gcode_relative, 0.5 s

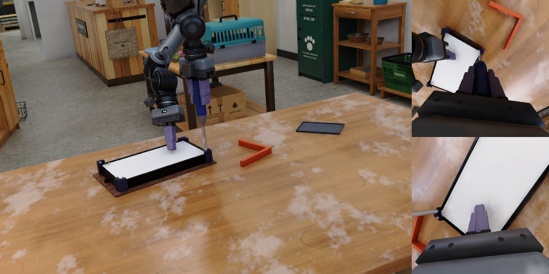R 347 16 50, 8 47 -88, 85 -50 -19, 0. L 257 92 207, 0 0 -100, -59 80 0, 30. Base. Camera 535 1400 583, -20 -92 -35, -96 24 -10

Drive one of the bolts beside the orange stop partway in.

T1 G91 G1 X0.0 Y0.0 Z0.0 A0.0 B0.0 C0.0 S2.2
T2 G91 G1 X0.0 Y0.0 Z0.0 A0.0 B0.0 C0.0 S0.0
